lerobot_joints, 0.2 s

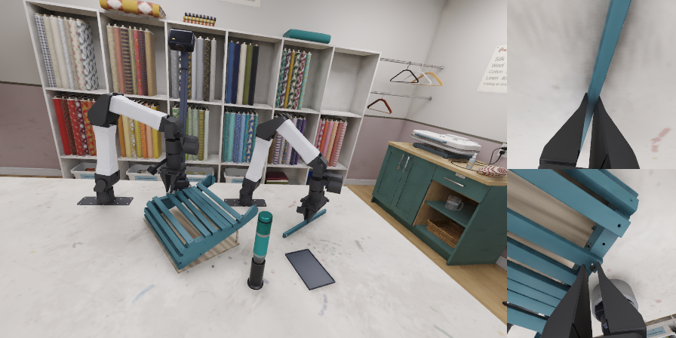R joints 80 5 102 73 90 -85, 156 -24 111, 0 0 -100, -27 -96 0, 14. L joints -58 9 117 50 99 67, 229 542 19, -10 14 -98, -82 -57 0, 10. Camera 990 135 556, -91 18 -37, 15 98 11
{"right_j1.pos": 79.6, "right_j2.pos": 4.6, "right_j3.pos": 102.1, "right_j4.pos": 73.3, "right_j5.pos": 90.2, "right_j6.pos": -84.8, "right_grip.pos": 18, "left_j1.pos": -57.5, "left_j2.pos": 9.2, "left_j3.pos": 117.2, "left_j4.pos": 49.6, "left_j5.pos": 99.1, "left_j6.pos": 66.8, "left_grip.pos": 14}

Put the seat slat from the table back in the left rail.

{"right_j1.pos": 79.1, "right_j2.pos": 7.3, "right_j3.pos": 99.2, "right_j4.pos": 73.6, "right_j5.pos": 90.0, "right_j6.pos": -72.9, "right_grip.pos": 18, "left_j1.pos": -57.5, "left_j2.pos": 9.2, "left_j3.pos": 117.2, "left_j4.pos": 49.6, "left_j5.pos": 99.1, "left_j6.pos": 66.8, "left_grip.pos": 0}
